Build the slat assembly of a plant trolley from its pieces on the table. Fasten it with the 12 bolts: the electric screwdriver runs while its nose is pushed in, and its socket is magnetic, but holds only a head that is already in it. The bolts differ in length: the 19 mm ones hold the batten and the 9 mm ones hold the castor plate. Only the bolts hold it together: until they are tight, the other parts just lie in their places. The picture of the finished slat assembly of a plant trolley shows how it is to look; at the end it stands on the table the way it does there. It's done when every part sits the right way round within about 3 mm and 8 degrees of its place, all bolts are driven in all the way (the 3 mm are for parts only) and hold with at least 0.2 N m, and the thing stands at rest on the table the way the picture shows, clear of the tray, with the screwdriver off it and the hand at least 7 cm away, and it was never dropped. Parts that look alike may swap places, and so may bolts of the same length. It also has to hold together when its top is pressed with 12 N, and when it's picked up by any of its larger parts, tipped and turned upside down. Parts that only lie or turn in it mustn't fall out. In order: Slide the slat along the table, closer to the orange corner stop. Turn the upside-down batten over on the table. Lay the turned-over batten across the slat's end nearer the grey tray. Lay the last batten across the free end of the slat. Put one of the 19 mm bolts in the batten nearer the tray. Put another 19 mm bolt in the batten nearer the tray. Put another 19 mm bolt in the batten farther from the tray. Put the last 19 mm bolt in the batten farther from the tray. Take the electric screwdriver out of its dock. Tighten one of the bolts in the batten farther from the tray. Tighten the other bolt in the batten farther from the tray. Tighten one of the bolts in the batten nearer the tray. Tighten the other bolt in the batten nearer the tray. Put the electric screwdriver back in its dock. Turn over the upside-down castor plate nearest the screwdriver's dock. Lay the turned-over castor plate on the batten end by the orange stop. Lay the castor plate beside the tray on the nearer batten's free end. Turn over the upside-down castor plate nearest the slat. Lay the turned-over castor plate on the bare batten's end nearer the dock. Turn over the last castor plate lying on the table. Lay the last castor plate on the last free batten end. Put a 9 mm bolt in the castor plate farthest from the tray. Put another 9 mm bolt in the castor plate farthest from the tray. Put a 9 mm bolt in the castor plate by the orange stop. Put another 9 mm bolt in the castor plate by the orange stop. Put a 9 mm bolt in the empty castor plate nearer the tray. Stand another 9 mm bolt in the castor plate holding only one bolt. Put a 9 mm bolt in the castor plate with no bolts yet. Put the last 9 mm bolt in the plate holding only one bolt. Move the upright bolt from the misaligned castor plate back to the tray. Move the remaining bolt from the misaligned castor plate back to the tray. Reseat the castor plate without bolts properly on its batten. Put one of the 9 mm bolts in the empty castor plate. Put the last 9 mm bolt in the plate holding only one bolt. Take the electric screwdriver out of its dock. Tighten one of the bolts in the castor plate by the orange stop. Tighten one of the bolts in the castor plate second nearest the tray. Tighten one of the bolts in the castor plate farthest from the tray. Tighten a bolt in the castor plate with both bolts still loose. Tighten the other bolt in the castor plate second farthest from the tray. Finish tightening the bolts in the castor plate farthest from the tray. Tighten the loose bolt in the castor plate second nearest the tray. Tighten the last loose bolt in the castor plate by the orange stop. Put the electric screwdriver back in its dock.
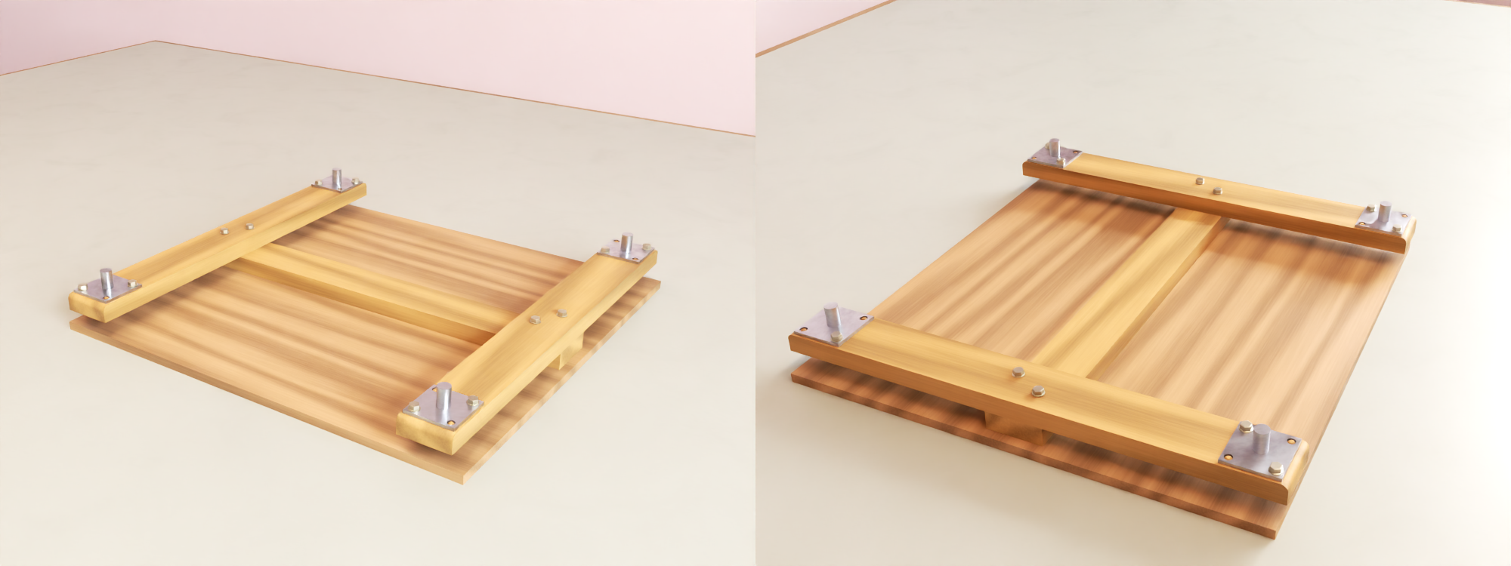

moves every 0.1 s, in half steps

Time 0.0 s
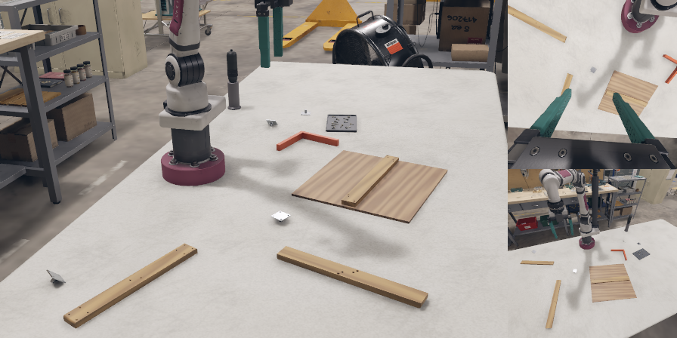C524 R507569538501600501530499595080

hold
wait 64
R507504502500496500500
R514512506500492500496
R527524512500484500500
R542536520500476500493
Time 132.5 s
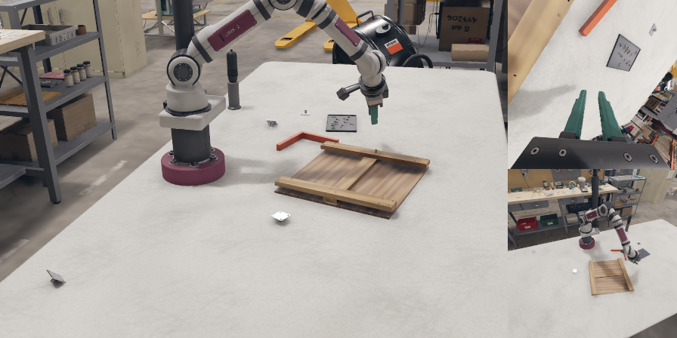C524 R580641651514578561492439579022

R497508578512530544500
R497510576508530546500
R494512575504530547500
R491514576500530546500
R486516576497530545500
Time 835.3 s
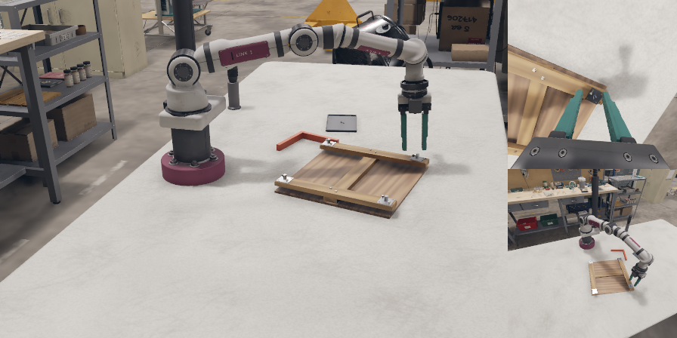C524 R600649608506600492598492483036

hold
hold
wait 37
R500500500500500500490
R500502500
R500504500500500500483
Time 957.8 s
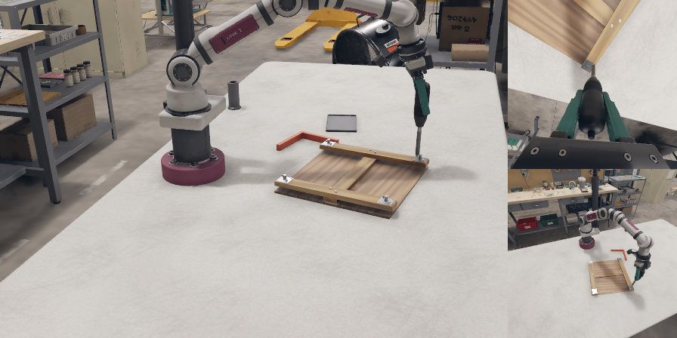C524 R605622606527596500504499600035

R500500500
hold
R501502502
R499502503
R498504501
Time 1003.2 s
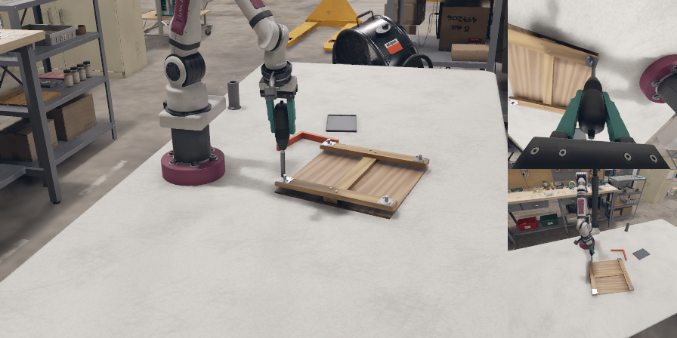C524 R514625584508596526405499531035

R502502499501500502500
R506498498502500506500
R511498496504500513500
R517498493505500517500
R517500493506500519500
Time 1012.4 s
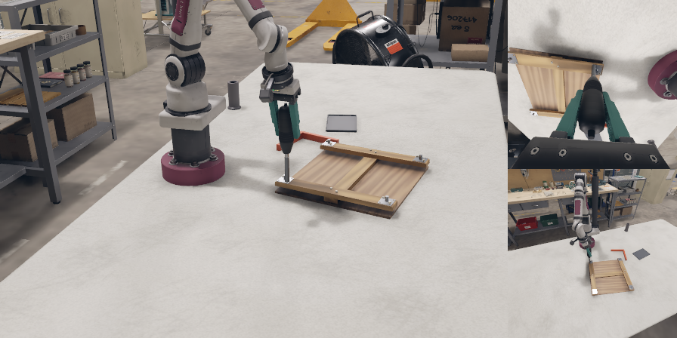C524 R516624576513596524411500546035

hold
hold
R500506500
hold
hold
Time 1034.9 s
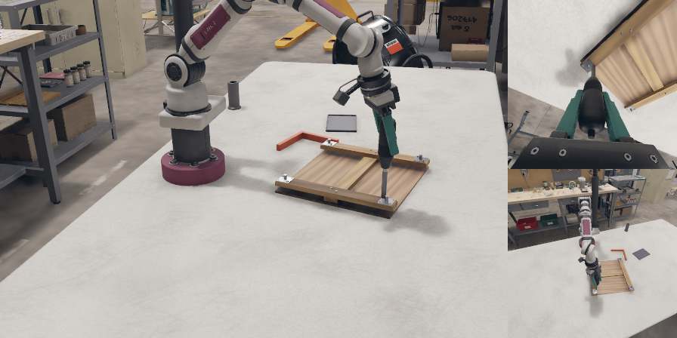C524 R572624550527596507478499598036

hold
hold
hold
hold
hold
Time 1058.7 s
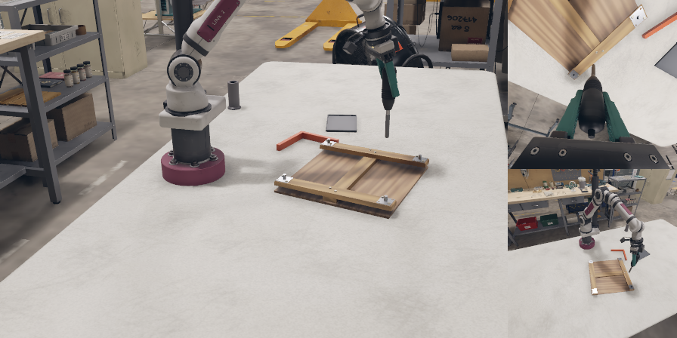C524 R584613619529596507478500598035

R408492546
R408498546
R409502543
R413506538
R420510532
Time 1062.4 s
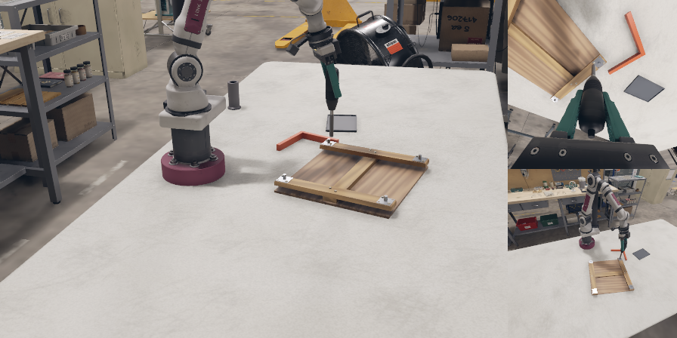C524 R551618632527596507478499598035

R498520501
R498518501
R498514501
R500508500
R500506500
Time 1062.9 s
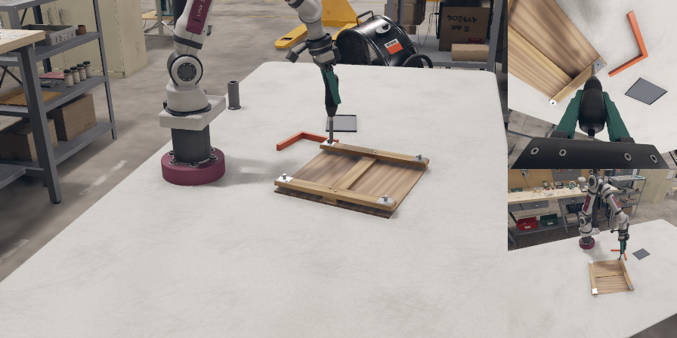C524 R551622632527596507478499598035

hold
hold
R500502500
R502504499
R500504500
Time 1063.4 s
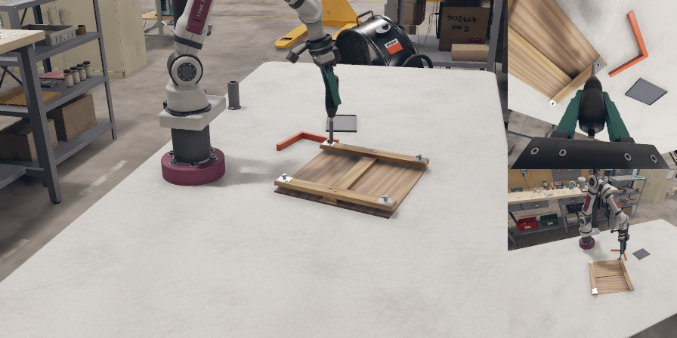C524 R551622632527596507478499598035

R500504500
R498504501
R497504499
R499506498
hold
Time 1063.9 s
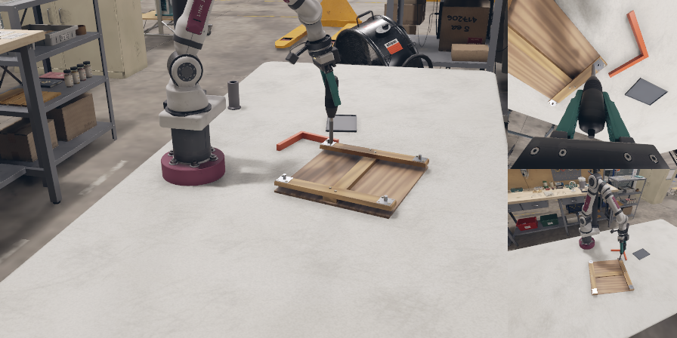C524 R551622632527596507478499598035

R500506500
R501508502
R501508502
R498510501
hold
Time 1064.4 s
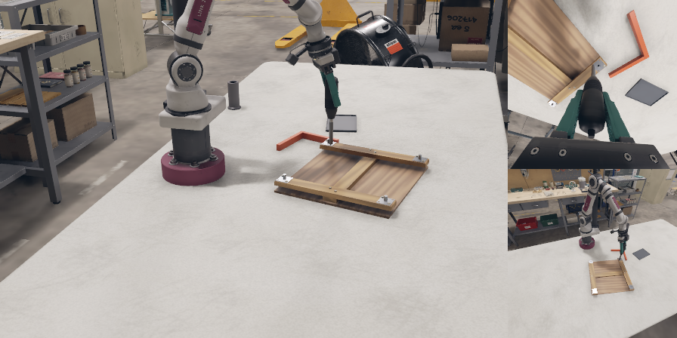C524 R551623632528596507478499598035

R500506500
R500506500
hold
hold
hold
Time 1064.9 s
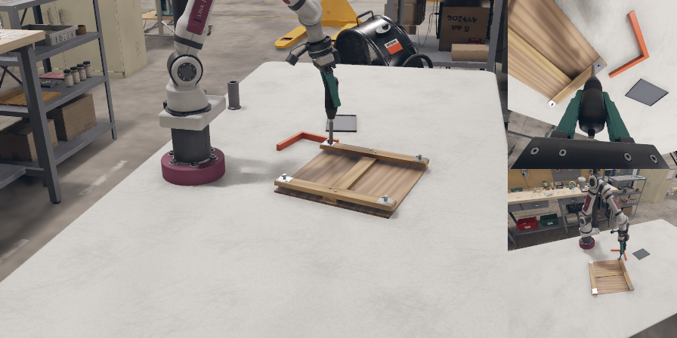C524 R551623632527596507478499598035

hold
hold
hold
R500506500
hold
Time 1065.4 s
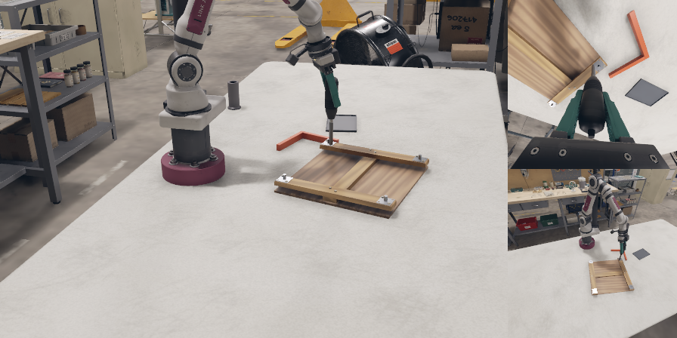C524 R551624632527596507478499598035

hold
hold
hold
hold
hold
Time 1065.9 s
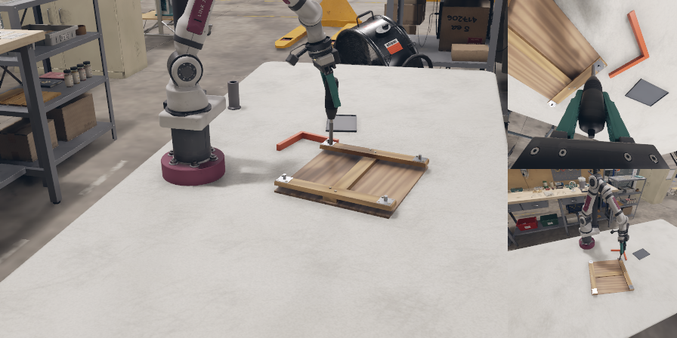C524 R551624632527596507478499598035

hold
hold
hold
R500506500
hold
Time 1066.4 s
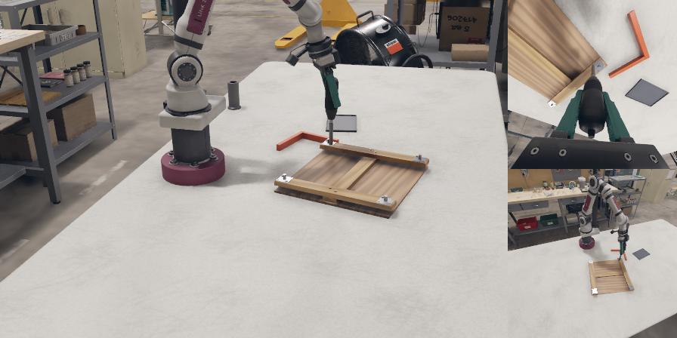C524 R551624632527596507478499598035

hold
hold
hold
R500506500
hold
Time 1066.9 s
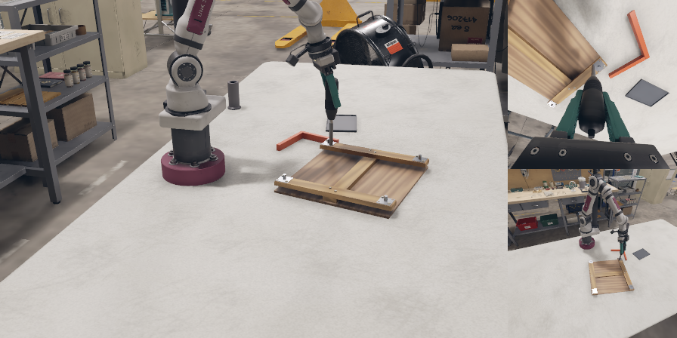C524 R551624632527596507478499598035

hold
hold
hold
R497506499
hold
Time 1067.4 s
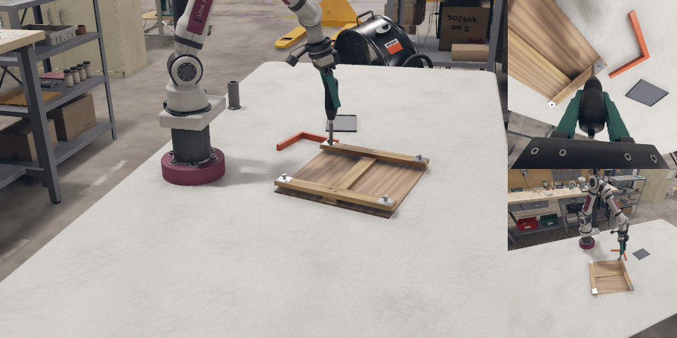C524 R551624632528596507478499598035

R500506500
hold
hold
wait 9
R499502503498500501500
R498498507494500500500
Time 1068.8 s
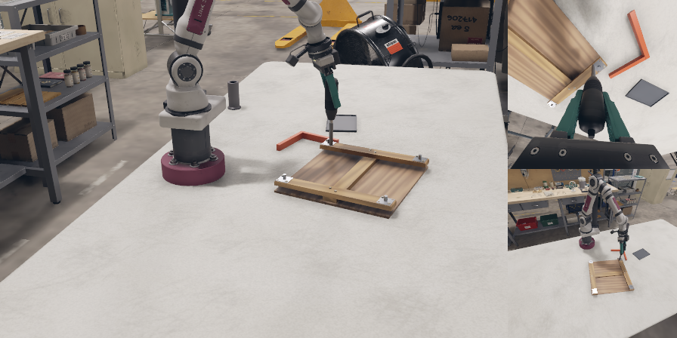C524 R551624632527596506478500598035

R497498511487500498500
R495500518482500497500
R493500519480500498500
R495500518482500497500
R496498508494498500500
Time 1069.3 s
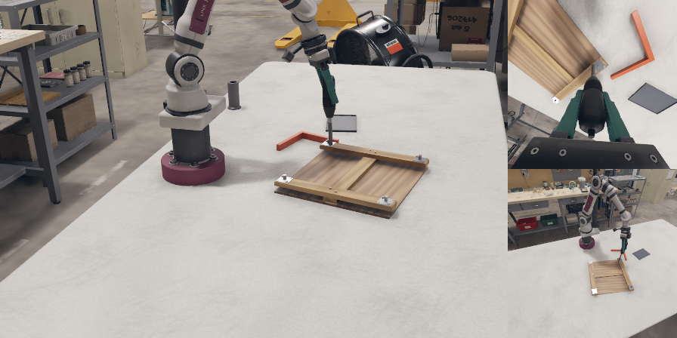C524 R550624636531595491479516597035

R501494496507498502500
R502492485518500505500
R502492480521502506500
R504494478520502504500
R506496479518500503500
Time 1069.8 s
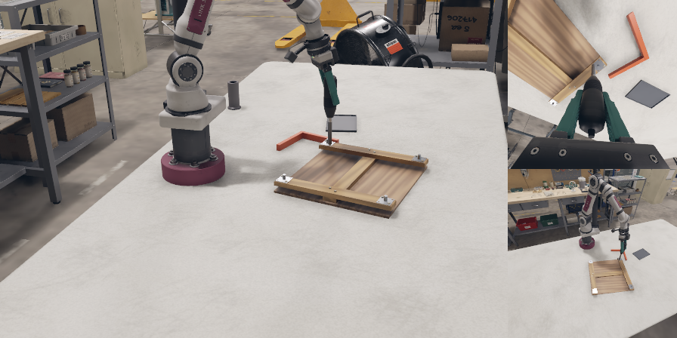C524 R550623633527596505479501598035

R505490488
R502484499497500499500
R500482506
R500480506
R497480516500494500500
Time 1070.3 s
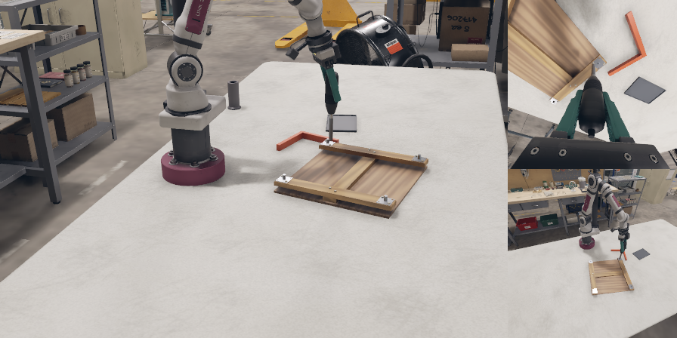C524 R551619632527596507478499598035

R491478530500490500500
R489482537500488500500
R491488532500490500500
R496494520500494500500
R499496509
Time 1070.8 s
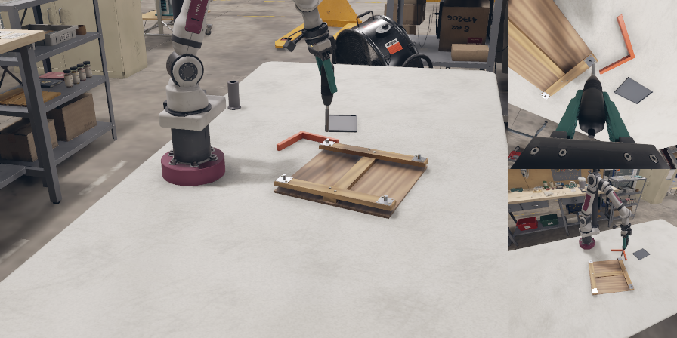C524 R549616640527596509471500596035

hold
hold
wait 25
R500502500
R500508500
R498516501
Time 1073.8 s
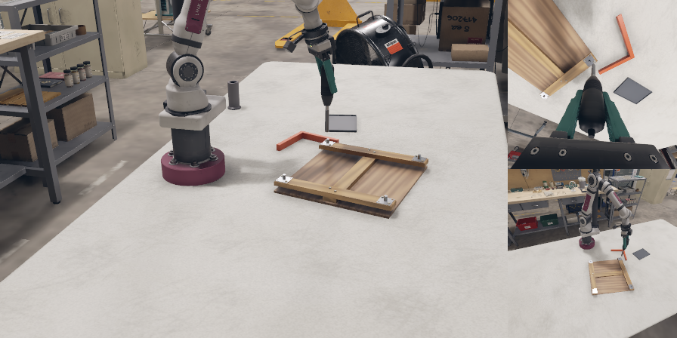C524 R549617640527596509470500596035

R496522501
R496522501
R498516501
R498510501
R498508501
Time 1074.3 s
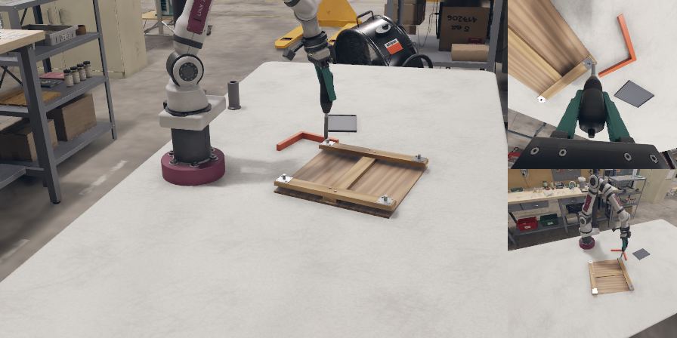C524 R548622640527596509470500596035

R500504500
R499502498
hold
R502500499
R501500502
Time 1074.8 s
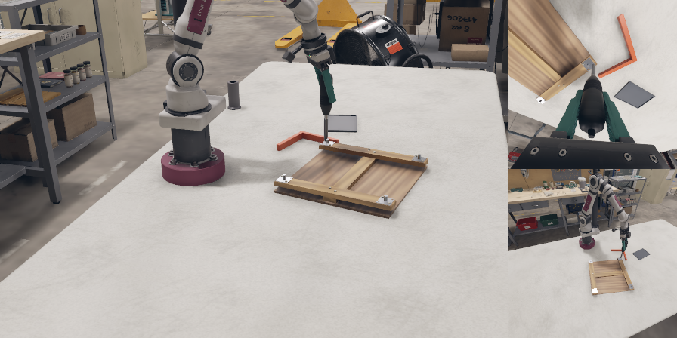C524 R548623640527596509470499596035

hold
R498502501
R499504498
hold
R499504498
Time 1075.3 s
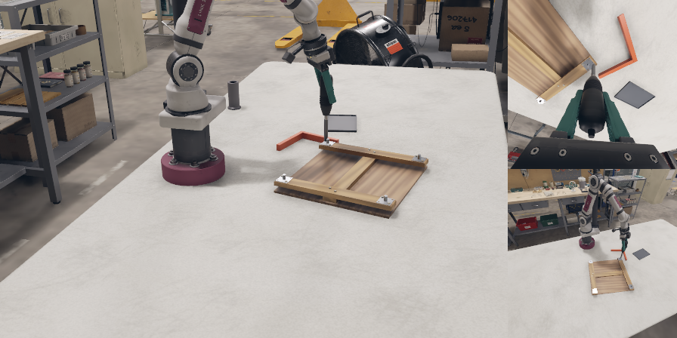C524 R548623640527596509470499596035

R499504498
R500506500
hold
hold
R500506500
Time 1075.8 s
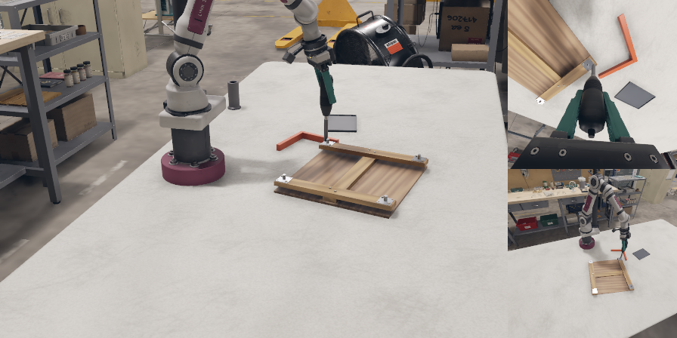C524 R548624640527596509470499596035

hold
R500506500
hold
hold
hold
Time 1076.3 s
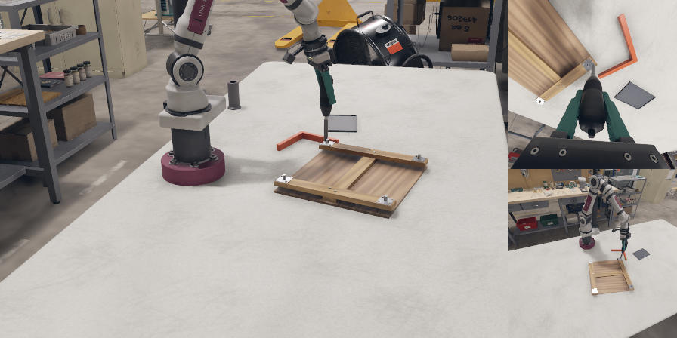C524 R548624640527596509470499595035

hold
hold
hold
hold
hold
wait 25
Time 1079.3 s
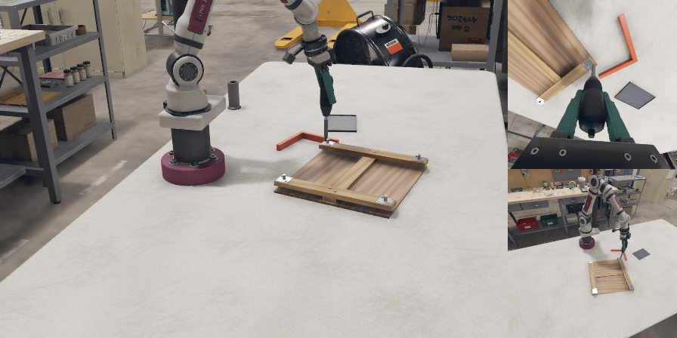C524 R548624640527596509470499596035

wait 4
R500504500
R499500504496500499500
R497496509491500499500
R494498514486498496500
R493500517482498495500
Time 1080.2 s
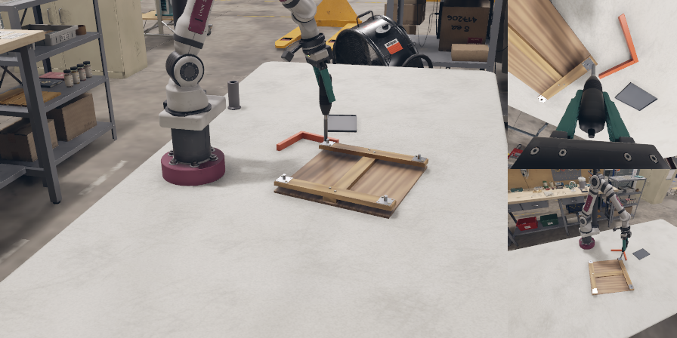C524 R547623642528596503470506595035

R493498517482500495500
R494496514487500498500
R499494503500500500500
R503494491511500503500
R505492482518500505500
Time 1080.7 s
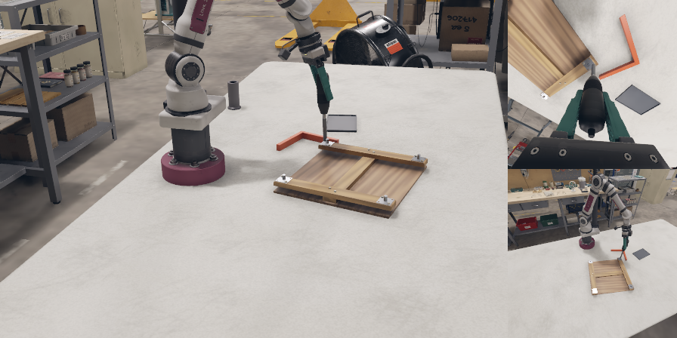C524 R547623644529596498470511595035

R506494479518500505500
R506494479518500505500
R505494484514500504500
R503492495504500501500
R499486504495500497500
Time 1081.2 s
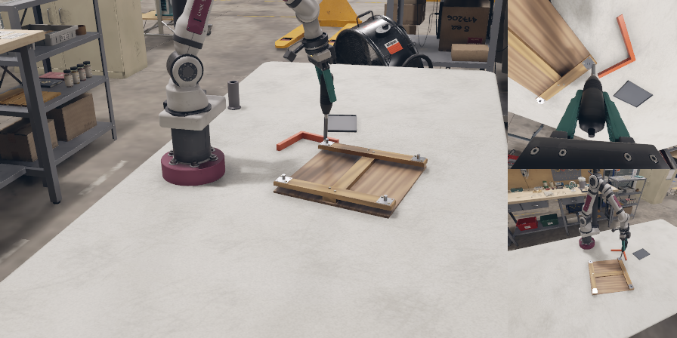C524 R548622640526596511470497595035

R500482508
R502480512
R504476526501500502500
R504470547501498504500
R503468568499496504500
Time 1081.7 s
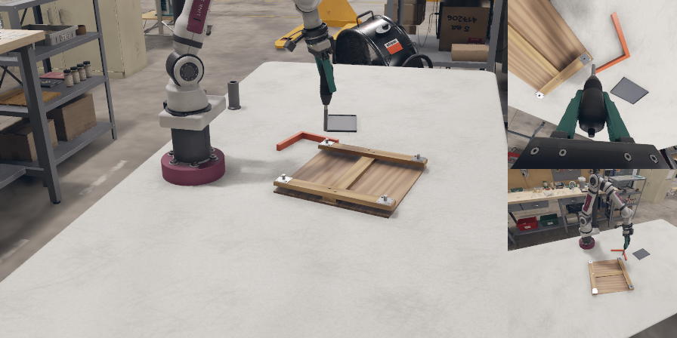C524 R549616646525596509469499595035

R502468585499496504500
R500470594499496503500
R497474597501496502500
R491476599501496502500
R485476599501498502500
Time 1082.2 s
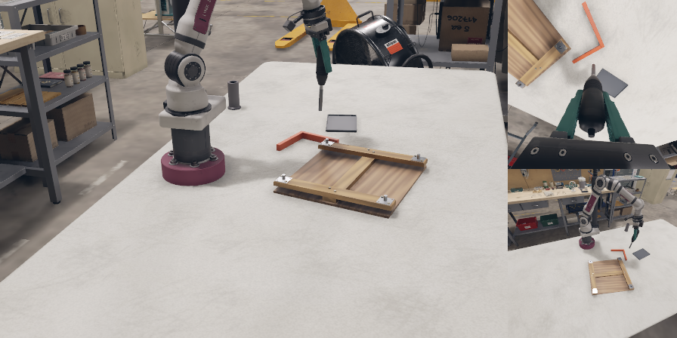C524 R547609670522597507466501594035

R479476599501498502500
R474478596499498503500
R470480598500500500500
R464482597499500498500
R456486594
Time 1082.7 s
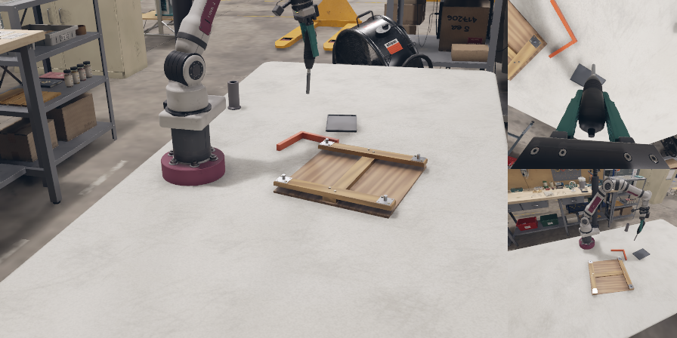C524 R539603696521598505466503594035

R452490588502502499500
R445490584
R440490584501502497500
R435490579501502497500
R431492574502504499500
